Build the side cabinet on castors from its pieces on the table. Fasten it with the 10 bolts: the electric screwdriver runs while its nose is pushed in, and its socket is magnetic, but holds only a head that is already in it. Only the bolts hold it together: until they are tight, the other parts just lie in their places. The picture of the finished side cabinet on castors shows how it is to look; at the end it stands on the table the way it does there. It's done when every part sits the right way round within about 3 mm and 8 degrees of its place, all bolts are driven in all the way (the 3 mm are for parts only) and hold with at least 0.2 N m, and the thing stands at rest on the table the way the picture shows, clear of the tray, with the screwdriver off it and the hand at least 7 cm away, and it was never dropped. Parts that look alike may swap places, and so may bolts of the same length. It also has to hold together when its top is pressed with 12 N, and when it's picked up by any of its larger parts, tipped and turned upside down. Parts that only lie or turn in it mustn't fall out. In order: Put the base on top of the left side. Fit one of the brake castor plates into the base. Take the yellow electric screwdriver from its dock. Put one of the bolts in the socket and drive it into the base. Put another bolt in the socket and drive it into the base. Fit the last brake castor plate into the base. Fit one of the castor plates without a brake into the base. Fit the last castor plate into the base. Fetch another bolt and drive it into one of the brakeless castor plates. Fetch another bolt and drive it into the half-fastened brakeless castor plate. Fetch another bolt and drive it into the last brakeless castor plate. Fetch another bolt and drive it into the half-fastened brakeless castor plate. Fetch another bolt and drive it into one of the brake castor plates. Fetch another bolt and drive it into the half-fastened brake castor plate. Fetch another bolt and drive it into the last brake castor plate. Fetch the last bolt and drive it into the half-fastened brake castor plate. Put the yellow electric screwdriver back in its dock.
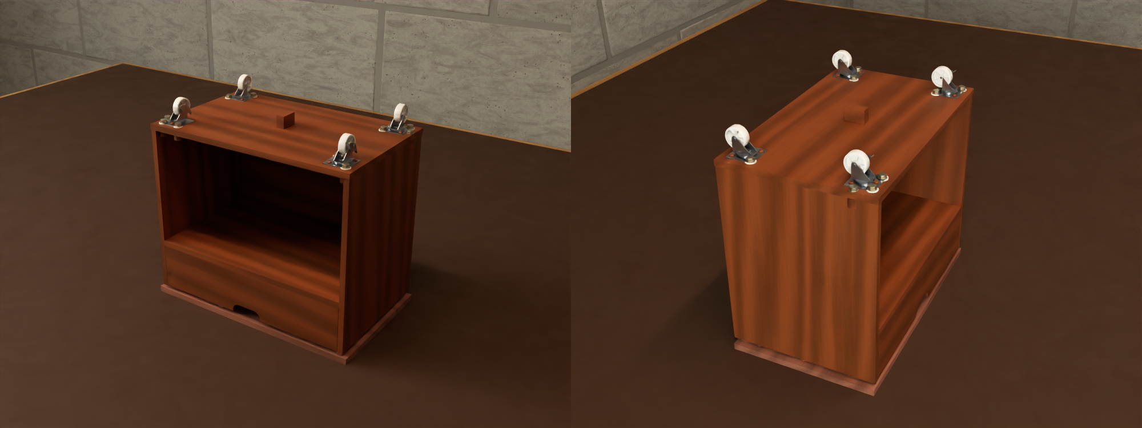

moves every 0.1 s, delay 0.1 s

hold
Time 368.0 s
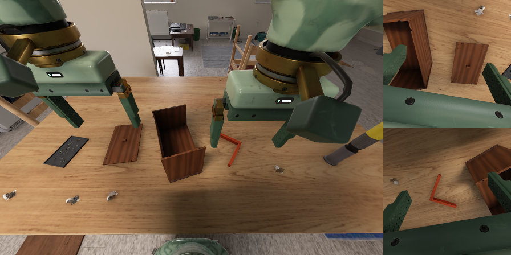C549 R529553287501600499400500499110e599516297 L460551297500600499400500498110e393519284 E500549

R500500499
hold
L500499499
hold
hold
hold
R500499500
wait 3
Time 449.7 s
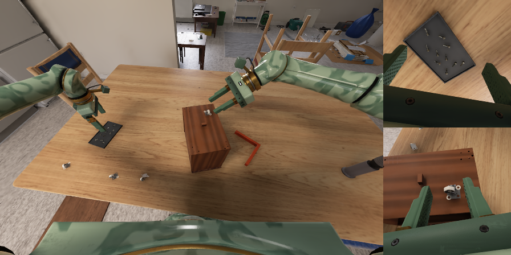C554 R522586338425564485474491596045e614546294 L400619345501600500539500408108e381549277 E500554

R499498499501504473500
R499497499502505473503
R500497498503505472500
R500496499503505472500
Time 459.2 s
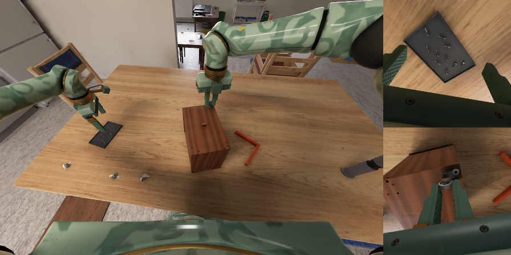C554 R521593348499600500598501519017e579519308 L400620346501600500539500408108e381550277 E500554

R500503499
R500503499
R499502499
R499502499
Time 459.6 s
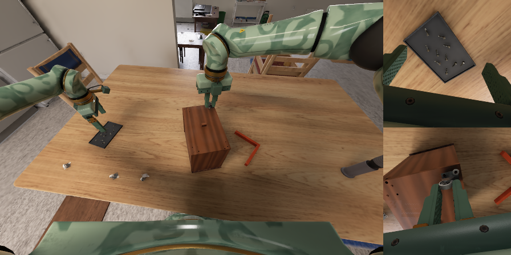C554 R521594347499600500598501518017e580520308 L400620346501600500539500408108e381550277 E500554

hold
R500501500
R500501500
R500502500
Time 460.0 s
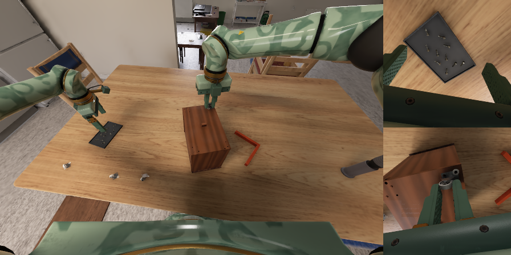C554 R521595347499600500598501518017e579521308 L400620346501600500539500408108e381550277 E500554

R501502500
R500499499
R500499500
hold
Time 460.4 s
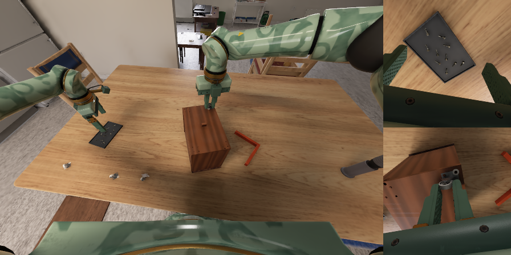C554 R521595347499600500598501518017e579521308 L400620346501600501539500408108e381550277 E500554

hold
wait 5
R501499499
hold
hold
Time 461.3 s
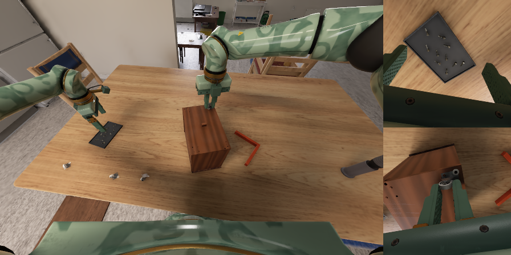C554 R521595347499600500598501518017e579521308 L400620346501600500539500408108e381550277 E500554

R500500499
hold
R501500499
hold
R501500499
R501501499
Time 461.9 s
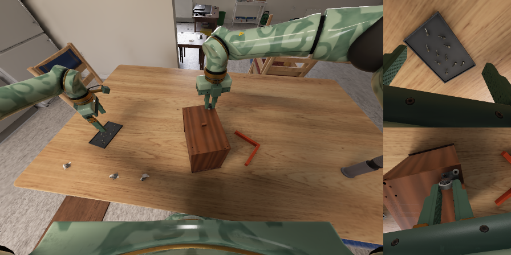C554 R521595347498600500598501518017e580521308 L400620346501600500539500408108e381550277 E500554

R501501499500500500511
hold
hold
hold
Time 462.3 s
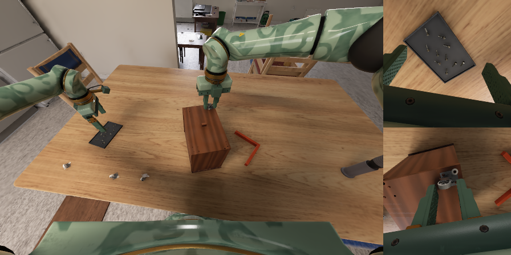C554 R522595347498600500598501518028e580521308 L400620346501600500539500408108e381550277 E500554

R499497499
R499492499
R500488499
R500487500
R500490500
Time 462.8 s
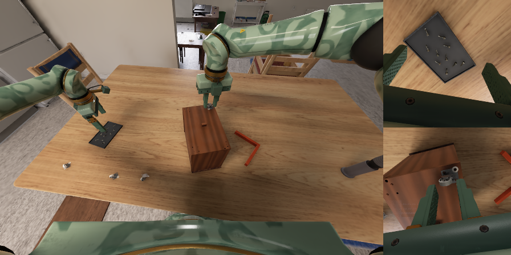C554 R521593347498600500598501518028e580520308 L400620346501600500539500408108e381550277 E500554

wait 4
R500499499
hold
hold
hold
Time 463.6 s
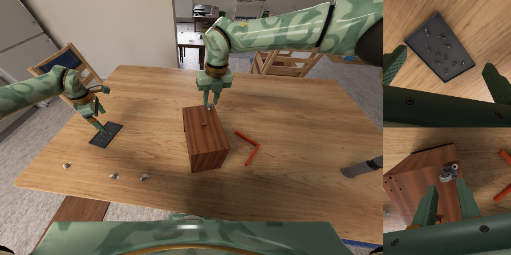C554 R521590347498600500598501518028e580518307 L400620346501600500539500408108e381550277 E500554

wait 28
R504499498
R509499497501499500505
R520498494501498500500
R530496490500497500500
R540495487500497500500
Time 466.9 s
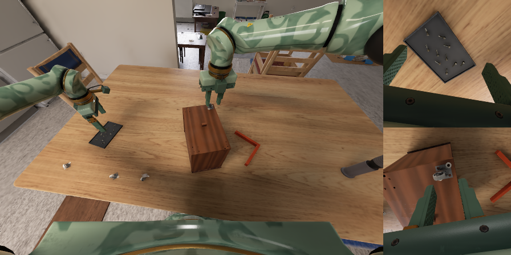C554 R525590346498600501598501520033e584518306 L400620346501600500539500408108e381550277 E500554

R548496485500496501500
R551495483501496501500
R550494482501496500505
R549494482500495500500
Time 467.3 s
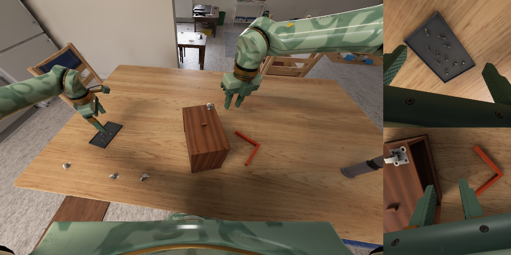C554 R546588340497600503597502525033e607515295 L400620346501600500539500408108e381550277 E500554

R549496482500495500503
R549496482500496500500
R549496483500496499500
R549495483500495499500
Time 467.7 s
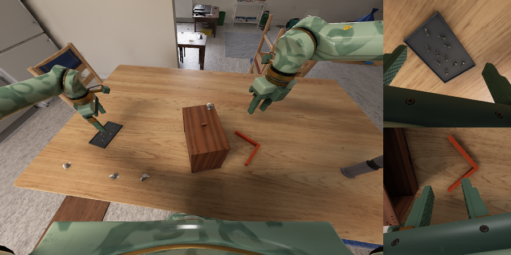C554 R564586334496600503595503531040e619516285 L400620346501600500539500408108e381550277 E500554

R549496483500495500505
R550495483500496500500
R552494483500496500500e526521459
R551493482500496500500
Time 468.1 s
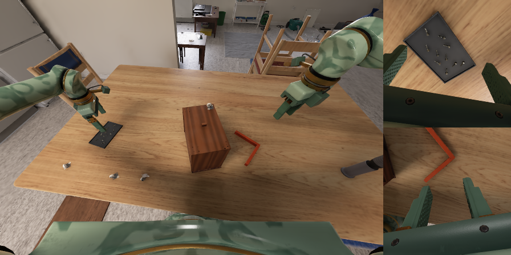C554 R584585327495600504593503537045e632520269 L400620346501600500539500408108e381550277 E500554

R550494480500496499505
R549494482501495499500
R549495484500495499500
R549495486500496500500
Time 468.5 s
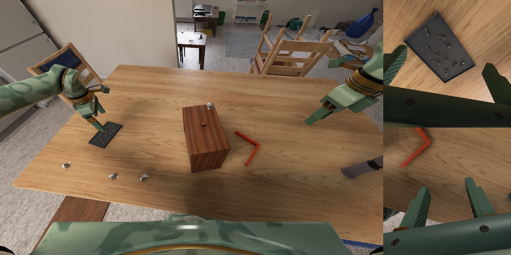C554 R605582320495600505590502543050e640529252 L400619345501600500539500408108e381549277 E500554

R548496487500496500505
R549496485500496499500
R550495482500496499500
R550494481500496499500
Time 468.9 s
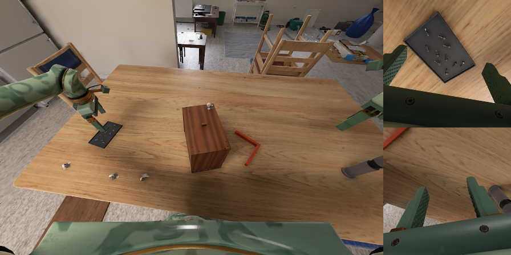C554 R627580313494600506587502550055e643540239 L400619345501600500539500408108e381549277 E500554

R550493482500495500505
R550493483500495500500
R549494483500496499500
R549494484500496499500
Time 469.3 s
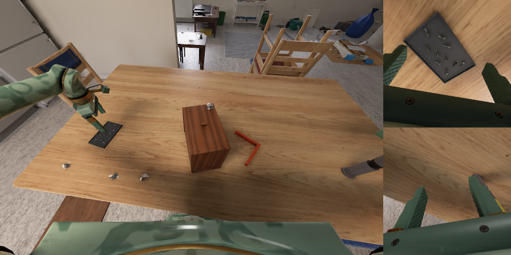C554 R645578307493600507584502555060e643544234 L400619345501600501539500408108e381549277 E500554

R549494485500496500504
R547494485501496500500
R543496485501496499500
R530501489
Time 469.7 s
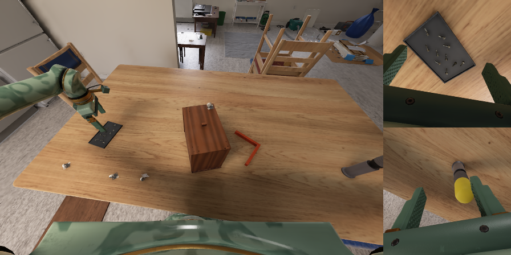C554 R665576301492599508580502559064e643543233 L400619345501600500539500408108e381549276 E500554

R516506495
R505506499
R502503499
R500500499
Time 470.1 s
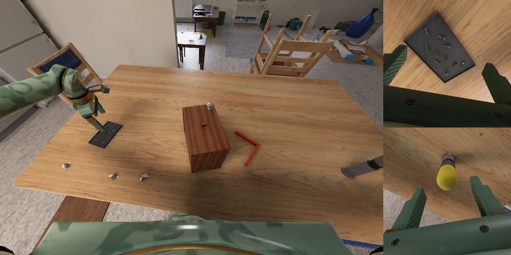C554 R673577298493599508579501561064e643542233 L400619345501600500539500408108e381549277 E500554

hold
hold
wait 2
R500501500
R500504499
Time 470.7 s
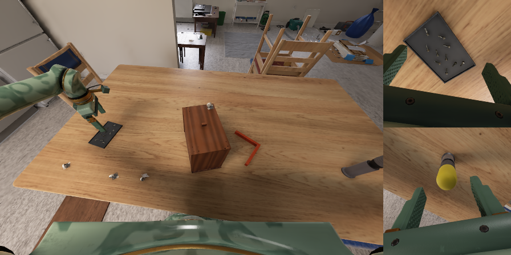C554 R673577298493599508579501561064e643542233 L400619345501600500539500408108e381549277 E500554

R500509499
R499517497
R499524496499500500500
R500528497e499510496
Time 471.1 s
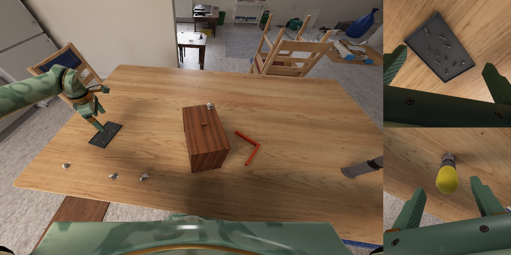C554 R673584298493600507579501561064e643544231 L400619345501600500539500408108e381549277 E500554

R501528500
R500526501
R499523501
R498518500
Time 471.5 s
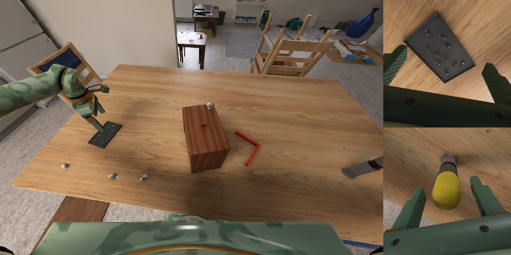C554 R673594298493600507579502561064e643546230 L400619345501600500539500408108e381549276 E500554

R499513499
R500507499
hold
hold
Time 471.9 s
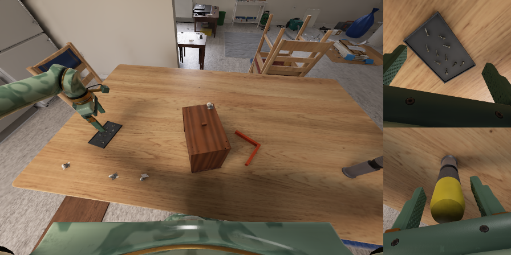C554 R673599298493600507579501561064e643547229 L400619345501600500539500408108e381549276 E500554

R500499500500500500460
R500499500500500500460
R499499500500500500460
R499500499500500500463
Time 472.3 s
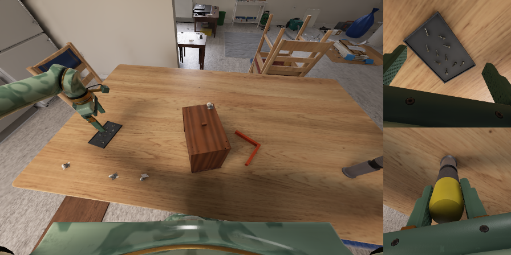C554 R673599298493600507579501561037e643547230 L400619345501600500539500408108e381549276 E500554

hold
hold
hold
R499500499500500501500
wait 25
R499498499 L500500500500501500497
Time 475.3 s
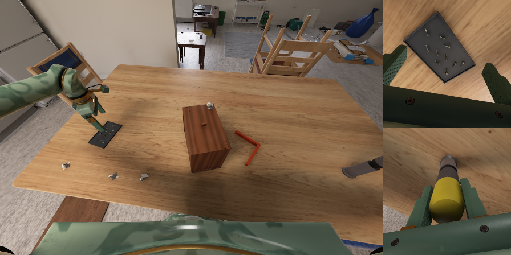C554 R673599298494600508579500561037e643547229 L400619345501600500539500408108e381549276 E500554

R500493499 L500500500500504500507
R500484500 L499502500500508500485
R500472500 L499504500500514500500
R500462500 L499506501500520500479
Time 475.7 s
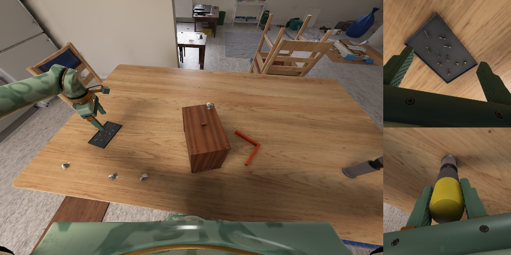C554 R673595297492599507579502561037e643547229 L400619345501600500531500405090e381549277 E500554

R501459500 L499507502500525500500
R500458500 L499507503500528500480
R498456500 L499508503500529500500
R491457501500498500500 L499508503500528500480
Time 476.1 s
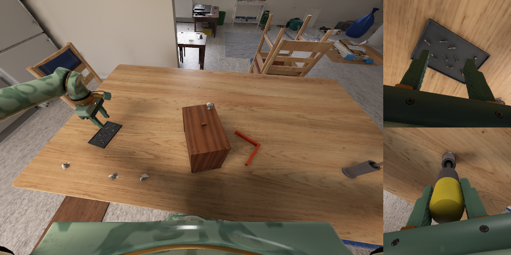C554 R673579297493599507579502561037e643543231 L400622346501600500495500400050e382550278 E500554

R478465502500495500500 L498509502500528500500
R463473505500493499500 L498508501500529500484
R451481509500491499500 L498508501500528500500
R444485511500490500500e500494499 L498508502500528500495
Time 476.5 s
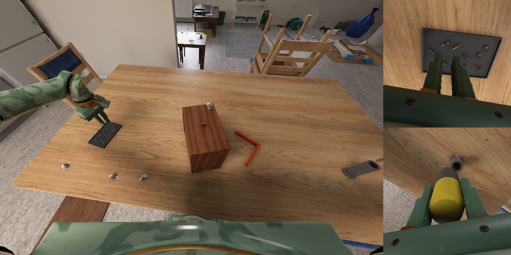C554 R662566298493600506575501567037e643540232 L399626347501600499455500411014e383550279 E500554

R442488512500490501500 L499509503500529499500
R444488511500490500500 L499509503501529500500
R444488510500489500500 L499510501500528500500
R445487510500489500500 L498509502500527500500
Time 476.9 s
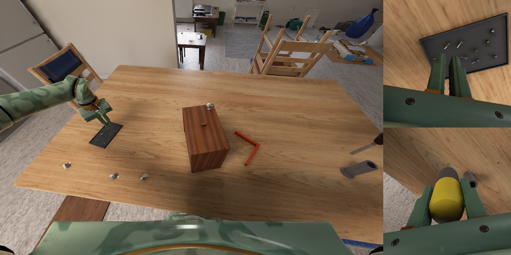C554 R639563303493600505564501577037e643539234 L399631348501600499423500436008e385552282 E500554

R446487509500490501500e499495520 L498510502500524500500
R447488508500490500500 L499511501500519500500
R446490508500490500500 L500512500500510500500
R446490508500490500500 L500510499
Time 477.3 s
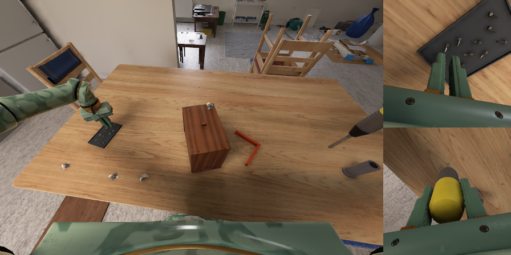C554 R614557307492600503551501586037e642534244 L398635348501600499407500464008e387554283 E500554

R447489508500490500500
R447488509500489500500 L500501499
R447487510501489500500
R446487509501490501500e485490541
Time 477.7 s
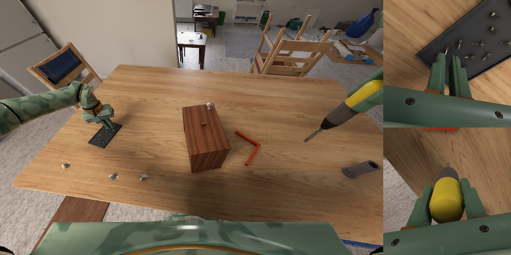C554 R595553310492600502539502592037e640530254 L398637348501600499407500464008e387554283 E500554

R446486508500490501500
R445487508500490500500
R445488509501490500500
R446489510501490501500
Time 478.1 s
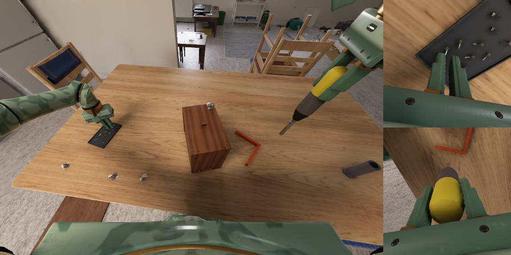C554 R573548313492600501526501597037e632525271 L398636348501600499407500464008e387554283 E500554

R447490511500490501500
R446490511500490500500
R445490510501490500500
R445489509501489501500
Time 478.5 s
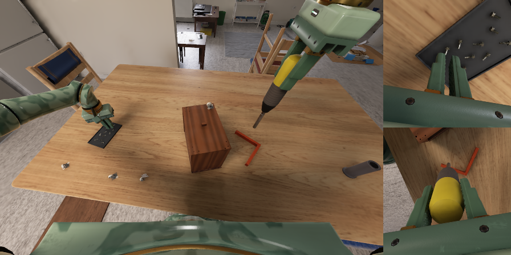C554 R551545317492600499512502599037e618520288 L398636348501600499407500464008e387554283 E500554

R445489510501489501500
R445489511501490501500
R445488510501490501500e450490522
R447490509501490500500 Le500499500
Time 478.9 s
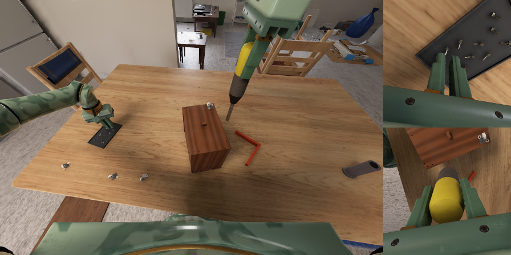C554 R526540322491600498495502600037e594514301 L398636348501600499407500464008e387554282 E500554

R454495508501492500500
R465500506501494501500
R483509502
R496509501
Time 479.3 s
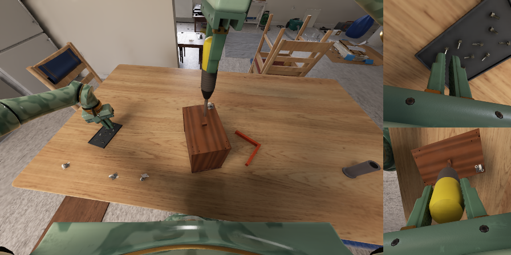C554 R511541324491600497487502599037e582512305 L398636348501600499407500464008e387554283 E500554

R501505499
hold
hold
hold
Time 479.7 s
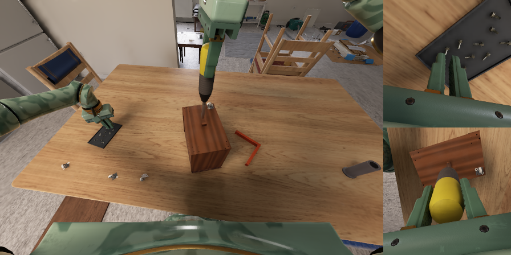C554 R511543324491600497487501599037e582514306 L398636348501600499407500464008e387554283 E500554

hold
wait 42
L500500499
L500503499
L500505500
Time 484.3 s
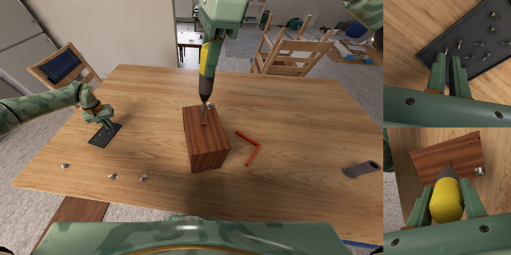C554 R511543324491600497487501599037e582514306 L398637348501600499407500464008e387554283 E500554

L500505500
L500505500
L501505500
L501505501
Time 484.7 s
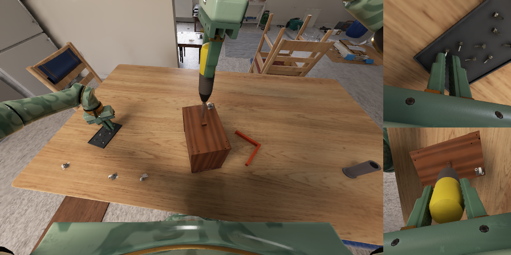C554 R511543324491600497487501599037e582514306 L398639348501600499407500464008e388556283 E500554

L501505501
L500505500
L500504499
L500504499
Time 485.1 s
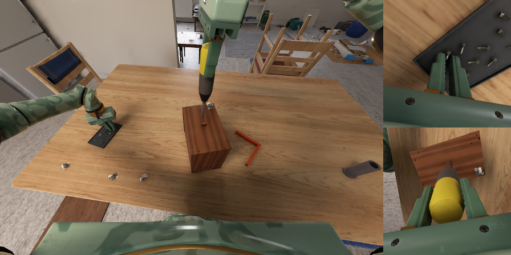C554 R511543324491600497487501599037e582514306 L398641348501600499407500464008e389557284 E500554

L500503500
L500499499
hold
hold
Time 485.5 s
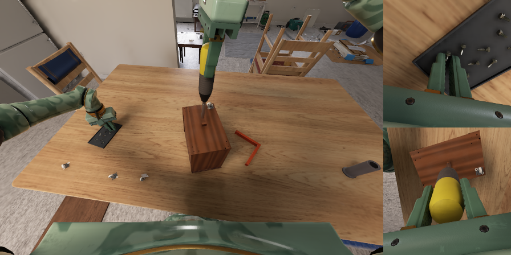C554 R511543324491600497487501599037e582514305 L398642348501600499407500464008e389557284 E500554

hold
hold
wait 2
L500499500500500500497
hold
